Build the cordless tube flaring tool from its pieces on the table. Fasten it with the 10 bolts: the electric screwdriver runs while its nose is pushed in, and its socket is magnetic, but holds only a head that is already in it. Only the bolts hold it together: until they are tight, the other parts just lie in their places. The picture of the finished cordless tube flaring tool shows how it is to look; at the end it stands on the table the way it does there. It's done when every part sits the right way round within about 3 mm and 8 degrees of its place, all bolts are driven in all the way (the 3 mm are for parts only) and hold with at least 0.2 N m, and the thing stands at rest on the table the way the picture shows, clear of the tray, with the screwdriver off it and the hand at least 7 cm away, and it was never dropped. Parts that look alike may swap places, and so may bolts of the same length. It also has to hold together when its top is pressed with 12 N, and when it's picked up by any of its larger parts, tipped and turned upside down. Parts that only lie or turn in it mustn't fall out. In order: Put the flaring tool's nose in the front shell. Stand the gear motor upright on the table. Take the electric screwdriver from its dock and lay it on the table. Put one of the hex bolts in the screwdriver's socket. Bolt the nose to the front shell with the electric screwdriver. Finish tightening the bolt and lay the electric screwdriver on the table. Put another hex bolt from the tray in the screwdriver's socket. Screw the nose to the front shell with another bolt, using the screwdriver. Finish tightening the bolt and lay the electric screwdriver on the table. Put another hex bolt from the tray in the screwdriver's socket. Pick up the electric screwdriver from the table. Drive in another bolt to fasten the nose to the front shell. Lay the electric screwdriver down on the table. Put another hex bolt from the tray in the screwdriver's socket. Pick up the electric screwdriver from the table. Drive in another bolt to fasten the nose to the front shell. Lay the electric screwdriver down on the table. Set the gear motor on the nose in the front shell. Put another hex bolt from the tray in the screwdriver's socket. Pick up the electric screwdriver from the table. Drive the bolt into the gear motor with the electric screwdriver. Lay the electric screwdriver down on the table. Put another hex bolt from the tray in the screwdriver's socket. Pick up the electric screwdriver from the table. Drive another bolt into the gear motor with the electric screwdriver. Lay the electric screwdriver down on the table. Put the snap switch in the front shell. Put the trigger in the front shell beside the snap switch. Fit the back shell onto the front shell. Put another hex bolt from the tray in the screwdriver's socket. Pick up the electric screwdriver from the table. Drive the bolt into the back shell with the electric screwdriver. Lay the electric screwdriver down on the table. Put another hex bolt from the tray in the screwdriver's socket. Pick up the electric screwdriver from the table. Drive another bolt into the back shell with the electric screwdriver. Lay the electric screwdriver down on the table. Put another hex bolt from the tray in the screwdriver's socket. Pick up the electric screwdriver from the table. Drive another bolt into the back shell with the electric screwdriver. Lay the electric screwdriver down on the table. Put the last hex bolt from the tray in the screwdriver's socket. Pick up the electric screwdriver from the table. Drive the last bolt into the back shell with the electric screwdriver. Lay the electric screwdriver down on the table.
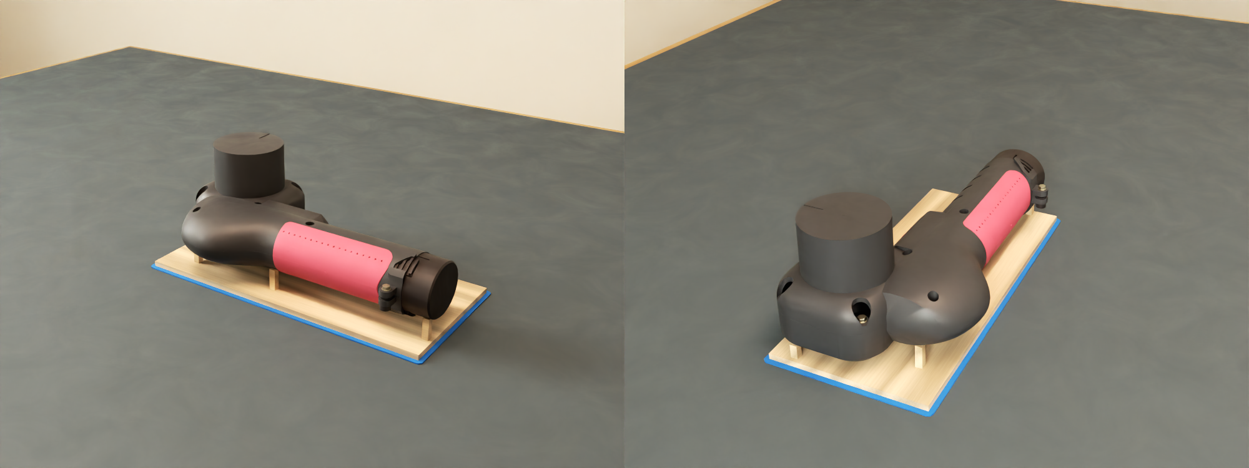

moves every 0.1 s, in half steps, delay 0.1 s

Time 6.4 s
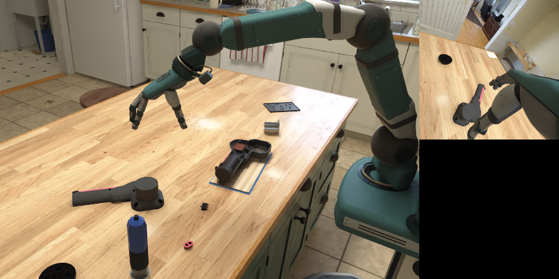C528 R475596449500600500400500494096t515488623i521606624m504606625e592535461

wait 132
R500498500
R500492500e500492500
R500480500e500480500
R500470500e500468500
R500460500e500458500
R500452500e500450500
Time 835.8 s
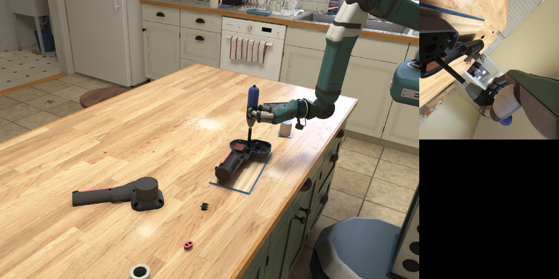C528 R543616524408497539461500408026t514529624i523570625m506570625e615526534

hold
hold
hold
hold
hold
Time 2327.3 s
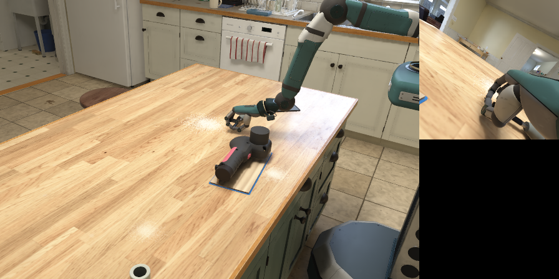C528 R529659571455589495416460536000t518539606i520552608m507545563e606540562

hold
R502498502502500502500
R502498502504500504500
R502498502501500506500
R502498502501500506500
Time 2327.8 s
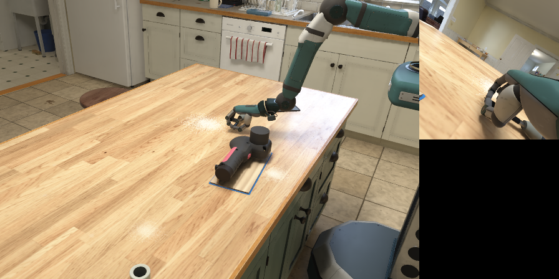C528 R530658572453588496417457535000t518539606i520552608m507545563e606541562

R504500500502500504500
R504500502502500504500
R502502502502500504500
R498502502502500504500
R498500502502500504500
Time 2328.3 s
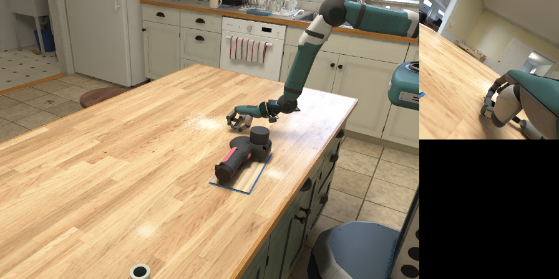C528 R530658573450587497418454535000t519539606i520552608m507545563e606542563

R498500500502500504500
R500500500
R502500500500500502500
hold
hold
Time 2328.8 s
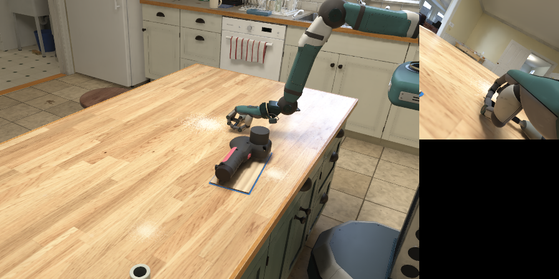C528 R530658573448585498420452534000t519539606i520552608m507545563e606543563

hold
R500500500
hold
hold
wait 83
R500500500498500496500
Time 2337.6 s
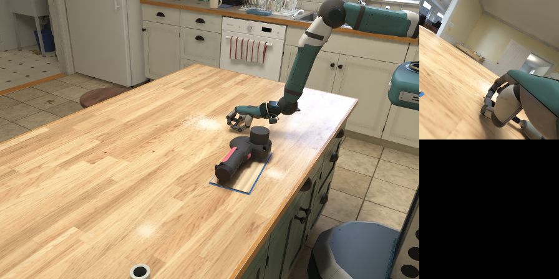C528 R530658573448585498420452534000t519539606i520552608m507545563e606543563

R500498500497500490500
R498498502496500482500
R498500502494502477500
R498500502492502477500
R500500502492502479500
